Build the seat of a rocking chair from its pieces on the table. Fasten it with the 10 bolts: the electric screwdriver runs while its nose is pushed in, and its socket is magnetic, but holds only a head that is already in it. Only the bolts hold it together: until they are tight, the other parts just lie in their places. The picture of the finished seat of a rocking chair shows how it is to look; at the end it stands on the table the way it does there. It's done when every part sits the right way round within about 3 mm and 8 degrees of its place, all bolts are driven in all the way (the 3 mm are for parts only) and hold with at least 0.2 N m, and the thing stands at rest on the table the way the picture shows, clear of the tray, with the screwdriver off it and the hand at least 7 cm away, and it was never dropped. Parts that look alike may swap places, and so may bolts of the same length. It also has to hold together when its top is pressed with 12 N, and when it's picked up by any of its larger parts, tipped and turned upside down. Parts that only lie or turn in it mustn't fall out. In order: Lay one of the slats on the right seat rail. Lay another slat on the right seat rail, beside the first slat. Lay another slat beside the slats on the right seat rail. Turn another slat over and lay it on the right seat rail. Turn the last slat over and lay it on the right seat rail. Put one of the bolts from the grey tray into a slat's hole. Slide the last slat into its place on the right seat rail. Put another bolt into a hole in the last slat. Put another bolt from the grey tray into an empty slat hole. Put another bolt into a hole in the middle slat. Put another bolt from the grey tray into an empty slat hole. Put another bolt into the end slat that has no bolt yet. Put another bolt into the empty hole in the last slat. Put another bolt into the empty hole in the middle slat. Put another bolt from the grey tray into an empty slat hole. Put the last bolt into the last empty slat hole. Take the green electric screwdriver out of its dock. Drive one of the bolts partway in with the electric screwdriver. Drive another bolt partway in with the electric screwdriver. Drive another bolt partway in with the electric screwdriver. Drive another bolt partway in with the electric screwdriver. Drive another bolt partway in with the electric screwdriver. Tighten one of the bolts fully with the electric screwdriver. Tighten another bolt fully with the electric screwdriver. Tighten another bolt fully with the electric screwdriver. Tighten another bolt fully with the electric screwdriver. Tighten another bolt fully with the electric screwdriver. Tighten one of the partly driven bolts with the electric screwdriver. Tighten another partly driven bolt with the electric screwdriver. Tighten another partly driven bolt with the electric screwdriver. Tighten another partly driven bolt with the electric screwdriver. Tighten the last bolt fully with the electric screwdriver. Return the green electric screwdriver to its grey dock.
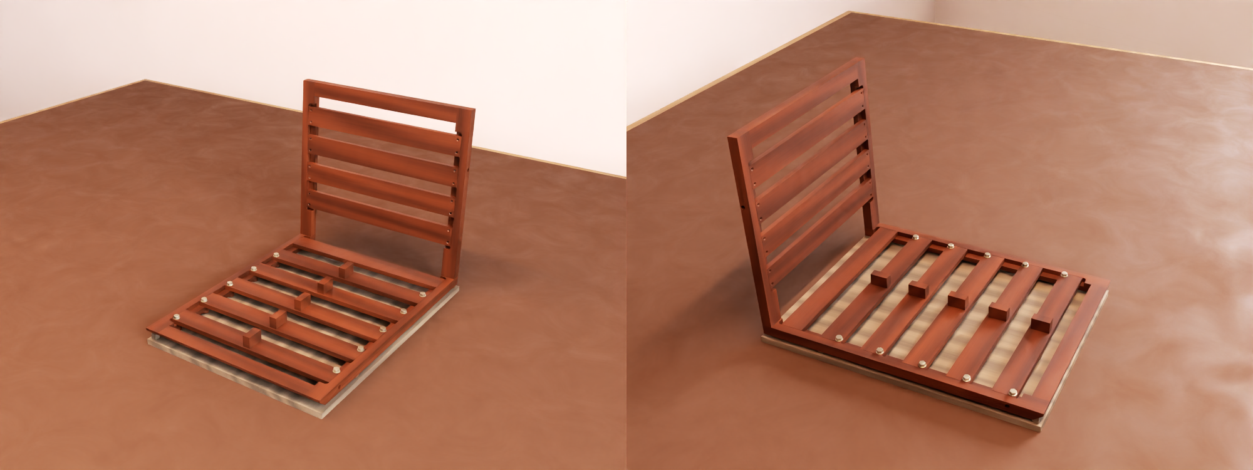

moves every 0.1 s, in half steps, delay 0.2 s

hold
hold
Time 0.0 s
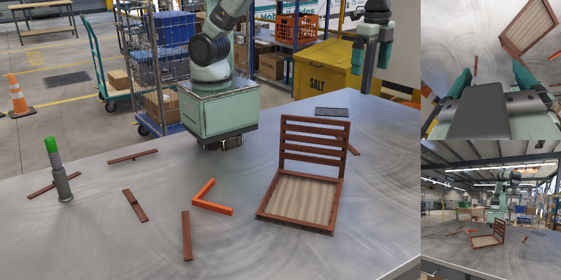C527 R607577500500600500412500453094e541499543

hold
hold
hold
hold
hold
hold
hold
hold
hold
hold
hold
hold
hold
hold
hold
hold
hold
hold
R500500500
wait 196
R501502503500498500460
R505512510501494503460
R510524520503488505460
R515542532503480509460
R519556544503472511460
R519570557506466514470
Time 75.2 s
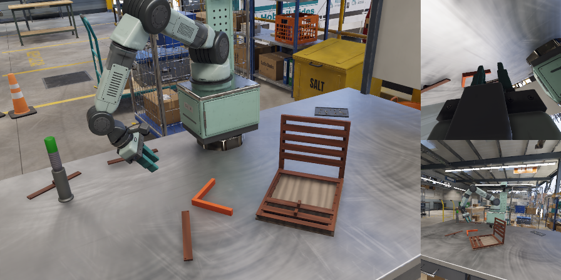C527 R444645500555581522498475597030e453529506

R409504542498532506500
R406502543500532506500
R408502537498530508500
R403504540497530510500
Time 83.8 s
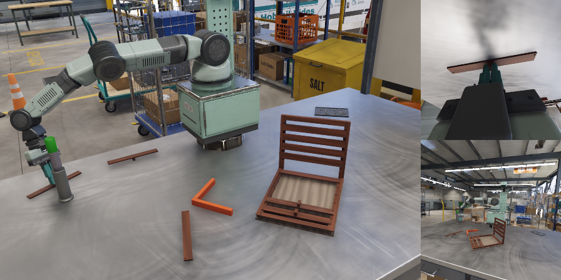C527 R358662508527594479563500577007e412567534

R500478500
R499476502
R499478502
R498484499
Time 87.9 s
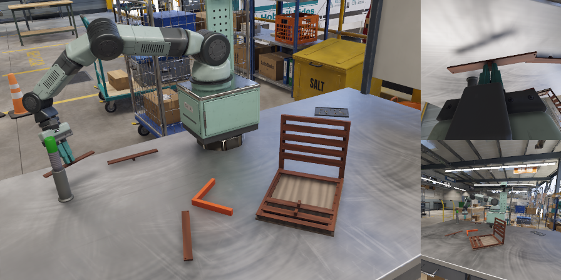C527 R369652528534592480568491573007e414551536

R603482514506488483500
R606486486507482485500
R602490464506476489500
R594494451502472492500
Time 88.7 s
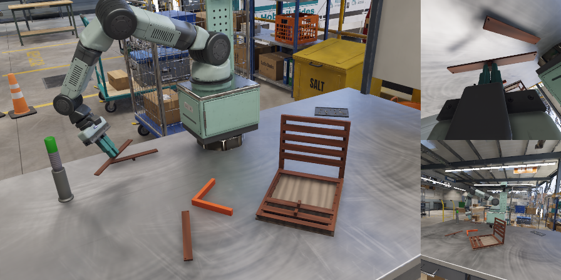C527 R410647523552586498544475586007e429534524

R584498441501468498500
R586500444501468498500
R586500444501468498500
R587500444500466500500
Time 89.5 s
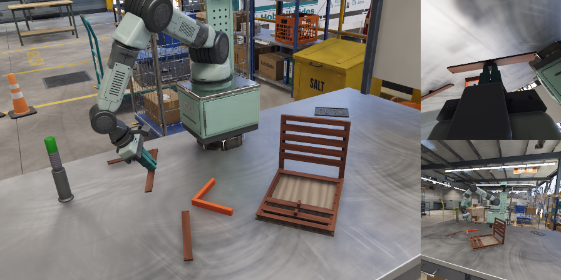C527 R447647499547585524497475597007e456528505

R591500460497468501500
R591500460496468501500
R591500458494468500500
R591498460494468500500
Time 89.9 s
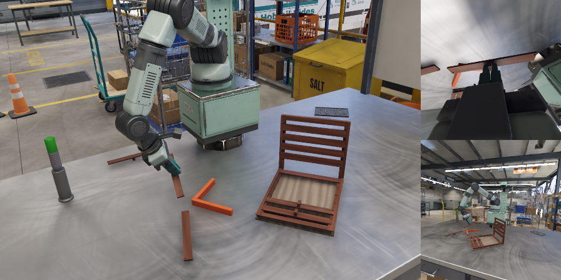C527 R467647489539586534473476593007e471526499

R594498463493468502500
R595500466493470502500
R597502468494470500500
R595504472494470500500
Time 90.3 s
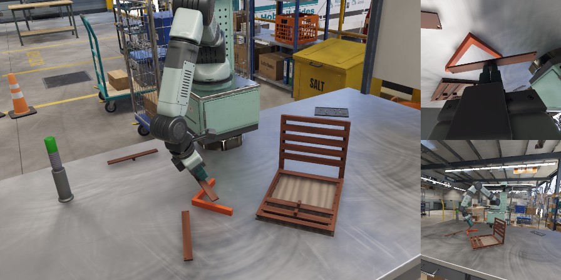C527 R488646481530588538451480585007e487525497

R599504473494470500500
R598506477492472498500
R603508481492472498500
R603508481492474498500
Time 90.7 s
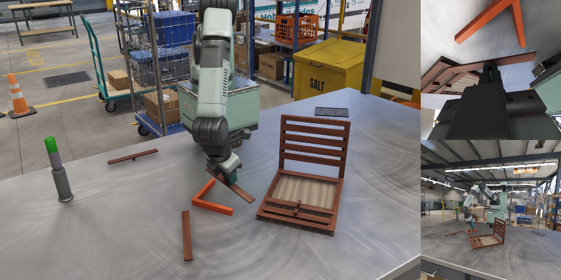C527 R509647475521589539433484572007e502526496

R602506485490474497500
R599506488490474497500
R601508493492476498500
R594510497492478498500
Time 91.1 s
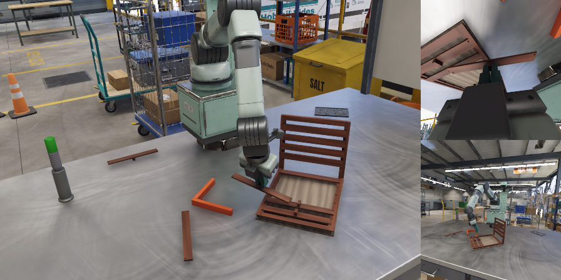C527 R531649471515592537419489558007e515529497

R582512499492480498500
R571514500493484496500
R554518501495488496500
R536518499496492499500
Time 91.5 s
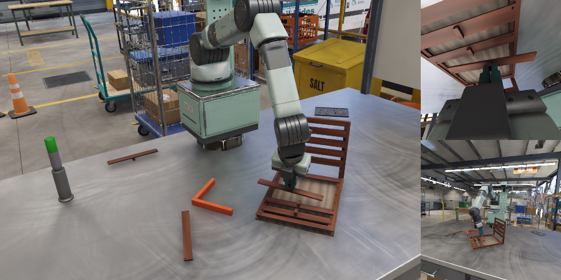C527 R551651471510593534410494544007e528533500

R521516499
R507512498
hold
hold
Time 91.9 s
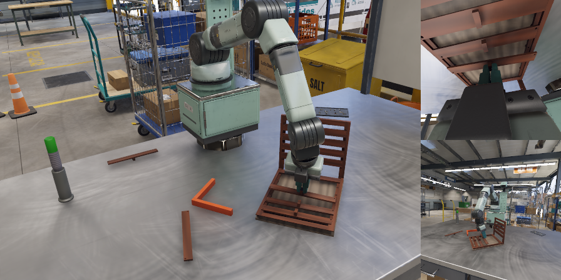C527 R558655471510594533408495540007e533537500

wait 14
R500502500
R499506502
R499508502
R499508502
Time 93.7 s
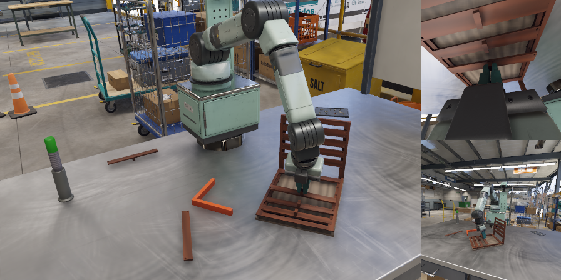C527 R558655470510594533408495540007e533538500

R500506500
R503504499
R503502499
hold
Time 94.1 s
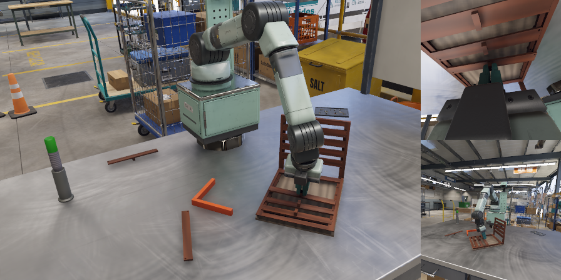C527 R558657471510594533408495540007e533539499

R503502499
R503502499499500497500
hold
R502502501499500497500
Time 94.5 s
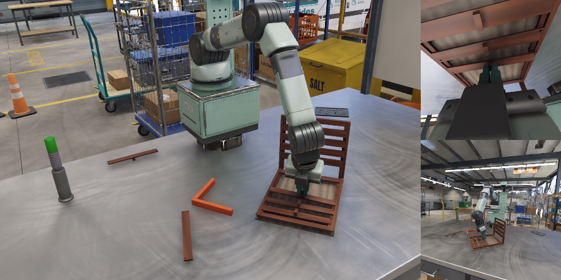C527 R558658471510594533408495540007e533539499

R502502501499500497500
R502502501499500496500
R501502498
R500502500499500497500
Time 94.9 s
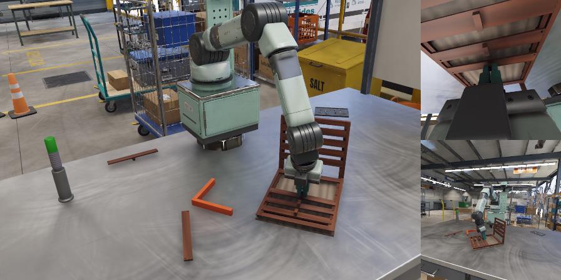C527 R558658471511594532408497540007e532539499

R500502500
R500504500
hold
R498502499
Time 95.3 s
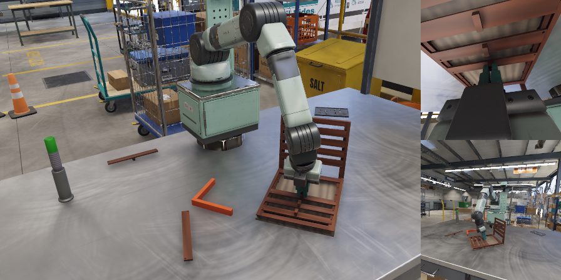C527 R558658471513594532408499540007e531539499

R498502499
hold
R500504500
hold
R500500500
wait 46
R500500500500500500511
hold
hold
hold
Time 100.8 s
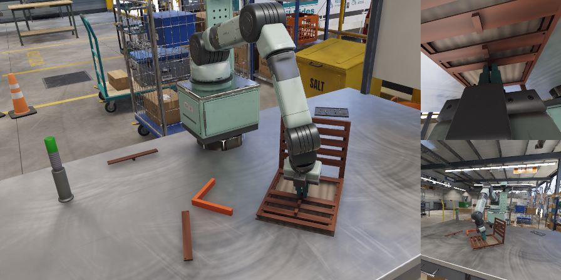C527 R558659471513594532408499540007e531539498

hold
R500490500
R498478499
R491462495499498497500
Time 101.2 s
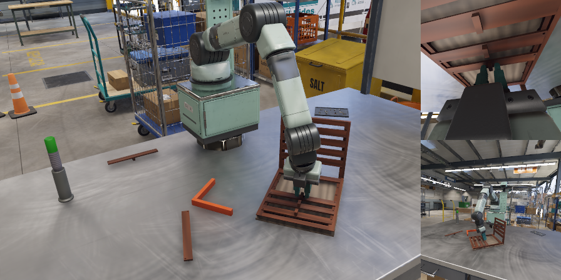C527 R558659471513594532408499540018e531539498

R483452488502498494500
R464454474502496486500
R440466457503492478500
R425482453502490473500
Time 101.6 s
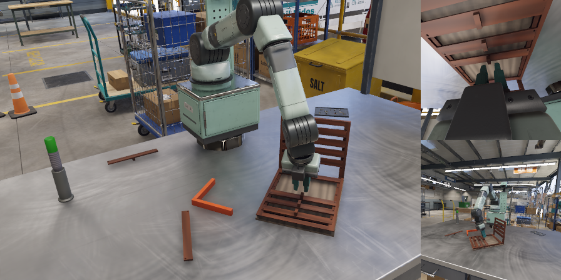C527 R556651469515594532408501539018e528534499

R422496456500490473500
R421500458499490472500
R423500458497492472500
R420502461494492473500
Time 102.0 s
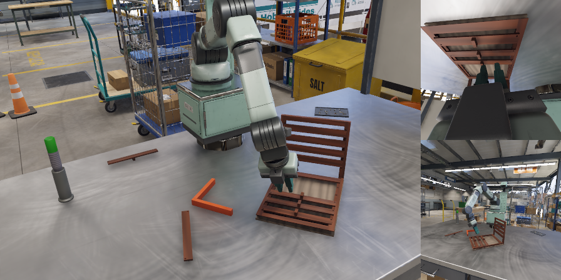C527 R541647460530589534407518533018e510535493

R420502468492492472500
R413502470490494472500
R417502471488496473500
R412502474486496472500
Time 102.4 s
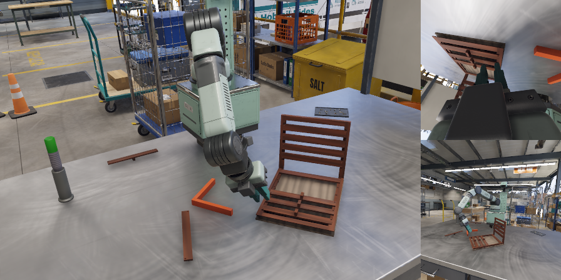C527 R524647451546582533412539526018e490541490

R413500478485494474500
R411500484483496474500
R411502488481498475500
R410504492478498476500
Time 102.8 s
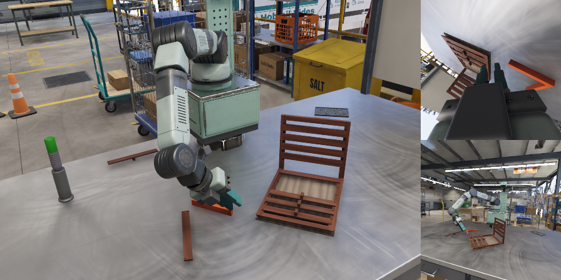C527 R505647446561574528421558518018e471549490

R403508494476498476500
R411510496478500478500
R423514498481502481500
R439520499483500486500
